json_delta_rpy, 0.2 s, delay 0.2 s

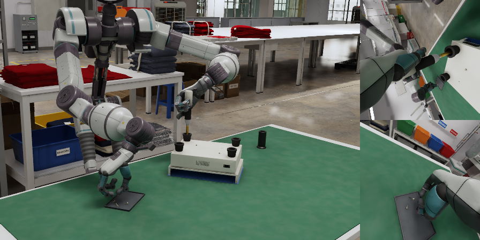R 905 -277 31, 7 0 -100, 2 -100 0, 0, tips 24 45 133, 27 73 135, 9 55 93. L 683 124 251, 66 -59 -46, 72 66 21, 0, tips 84 -118 98, 31 -51 99, 7 -52 90. Base. Camera 2296 -789 715, -84 47 -26, 48 88 3

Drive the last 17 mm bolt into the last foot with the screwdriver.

{"left": {"position": {"x": 0.4, "y": 0.6, "z": -0.8}}}
